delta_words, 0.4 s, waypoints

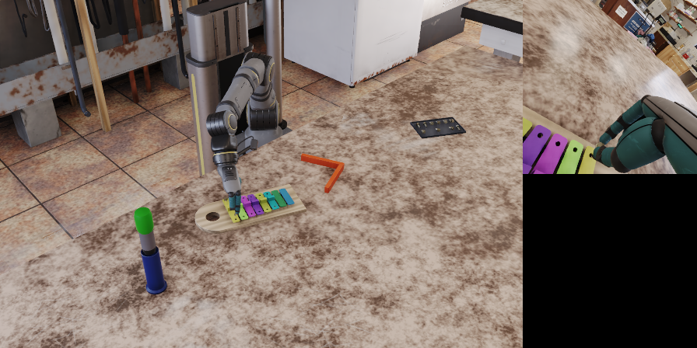R -90 912 1140, 5 100 -1, 9 -2 -100, 0, tips 12 29 104, 13 47 105, 5 36 60. Base. Camera 967, -2 58 82, 100 3 0

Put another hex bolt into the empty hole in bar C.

R right 1 down 8 near 1t500503500i501498500m500500501 B500500500
